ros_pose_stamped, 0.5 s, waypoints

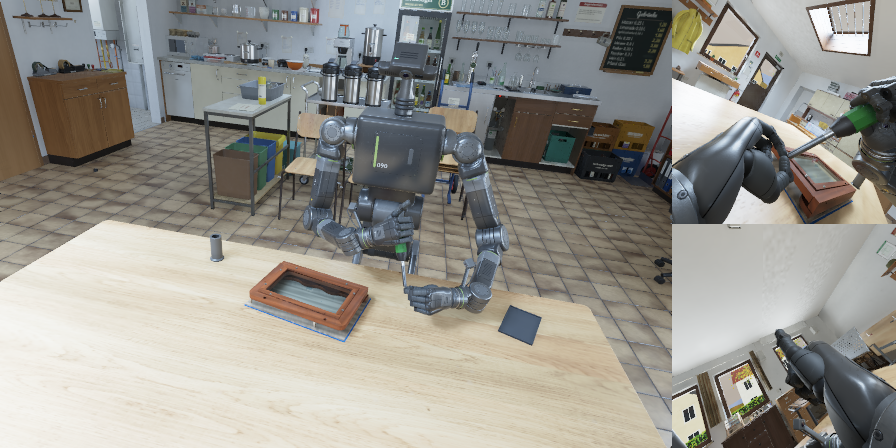R 315 109 275, -40 90 15, 77 25 59, 0, tips 66 95 79, 23 36 65, 5 32 60, -11 30 59, -28 35 68. L 418 96 102, -16 -97 -17, -91 21 -35, 0, tips 19 -41 105, 20 -53 108, 7 -45 63, -10 -43 56, -22 -42 51. Base. Camera 1392 79 779, -87 -17 -45, -23 97 7
right_pose: {position: {x: 0.3153, y: 0.1092, z: 0.2754}, orientation: {x: -0.164, y: -0.632, z: -0.592, w: 0.473}}
right_gripper: {position: 0.0000}
right_thumb: {thumb_x: 0.0655, thumb_y: 0.0951, thumb_z: 0.0795}
right_index: {index_x: 0.0226, index_y: 0.0365, index_z: 0.0645}
right_middle: {middle_x: 0.0055, middle_y: 0.0322, middle_z: 0.0601}
right_ring: {ring_x: -0.0111, ring_y: 0.0299, ring_z: 0.0592}
right_little: {little_x: -0.0275, little_y: 0.0348, little_z: 0.0681}
left_pose: {position: {x: 0.4182, y: 0.0959, z: 0.1018}, orientation: {x: 0.381, y: -0.662, z: 0.501, w: 0.407}}
left_gripper: {position: 0.0000}
left_thumb: {thumb_x: 0.0188, thumb_y: -0.0410, thumb_z: 0.1055}
left_index: {index_x: 0.0198, index_y: -0.0534, index_z: 0.1075}
left_middle: {middle_x: 0.0067, middle_y: -0.0452, middle_z: 0.0626}
left_ring: {ring_x: -0.0103, ring_y: -0.0426, ring_z: 0.0561}
left_little: {little_x: -0.0220, little_y: -0.0417, little_z: 0.0511}
base: {forward: 0.0000, left: 0.0000, turn_left: 0.000}

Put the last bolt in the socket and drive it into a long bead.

right_pose: {position: {x: 0.3151, y: 0.1090, z: 0.2755}, orientation: {x: -0.163, y: -0.633, z: -0.592, w: 0.471}}
right_thumb: {thumb_x: 0.0641, thumb_y: 0.0960, thumb_z: 0.0796}
right_index: {index_x: 0.0227, index_y: 0.0379, index_z: 0.0617}
right_middle: {middle_x: 0.0052, middle_y: 0.0372, middle_z: 0.0558}
right_ring: {ring_x: -0.0121, ring_y: 0.0333, ring_z: 0.0551}
right_little: {little_x: -0.0269, little_y: 0.0355, little_z: 0.0645}
left_pose: {position: {x: 0.4179, y: 0.0944, z: 0.1023}, orientation: {x: 0.384, y: -0.654, z: 0.515, w: 0.400}}
left_thumb: {thumb_x: 0.0194, thumb_y: -0.0459, thumb_z: 0.1035}
left_index: {index_x: 0.0204, index_y: -0.0484, index_z: 0.1044}
left_ring: {ring_x: -0.0106, ring_y: -0.0429, ring_z: 0.0565}
left_little: {little_x: -0.0212, little_y: -0.0413, little_z: 0.0516}
base: {forward: 0.0001, left: 0.0003, turn_left: 0.000}
